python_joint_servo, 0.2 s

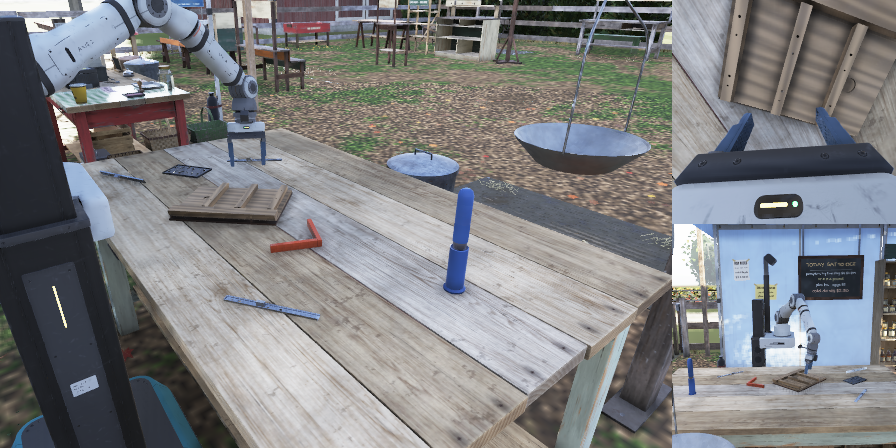R joints 71 60 74 -8 54 135, 239 -600 113, -15 10 -98, 36 93 3, 84. Torso joints 585. Base. Camera -1060 9 578, 73 -53 -44, -59 -81 0
arm.servo_j([1.241, 1.046, 1.294, -0.138, 0.946, 2.360])
arm.gripper.move(0.084)
torso.move(0.585)
base.move(0.000, 0.000, 0.000)

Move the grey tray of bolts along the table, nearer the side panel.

arm.servo_j([1.168, 1.029, 1.284, -0.118, 0.959, 2.285])
arm.gripper.move(0.110)
